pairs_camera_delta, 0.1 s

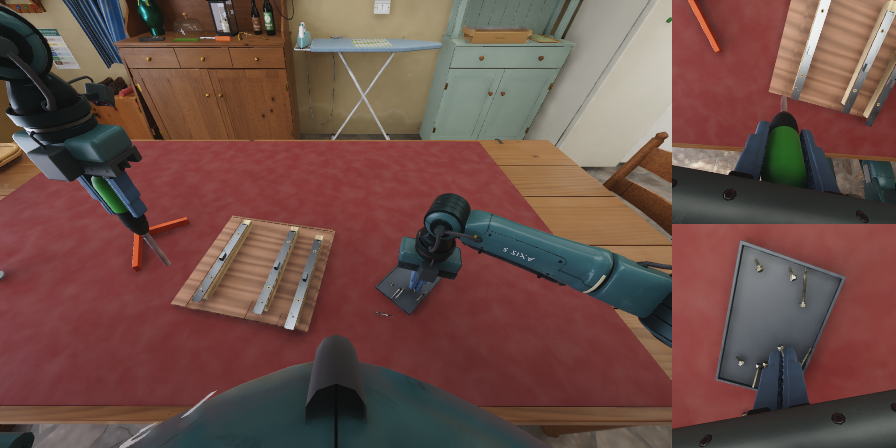R 179 133 580, -2 70 71, 97 20 -16, 2. L -321 -27 394, 0 71 70, 99 11 -11, 31. Base. Head 0 45. Camera 531, 0 -71 -71

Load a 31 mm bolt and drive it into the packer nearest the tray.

R: position x=-5 y=-12 z=-13 rotation rx=+0.7 ry=-7.8 rz=-0.9 grip=-2 | L: position x=+20 y=-4 z=-5 rotation rx=+0.0 ry=+0.0 rz=+0.1 grip=-30 | base forward=+0 left=+0 turn_left=+0.0 | head pan=+0.1 tilt=+0.0
